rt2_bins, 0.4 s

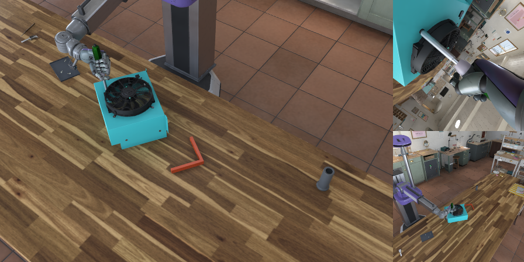R 765 304 261, 58 81 -9, -82 57 -11, 0, tips 35 64 102, 18 32 75, 6 29 74, -8 27 69, -19 29 64. Base. Camera 1492 1259 1344, -51 -37 -77, -59 81 0

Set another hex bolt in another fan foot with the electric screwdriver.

0 128 129 131 128 128 128 255 128 128 128 128 128 128 128 128 128 128 128 128 128 128 128 128 128 128
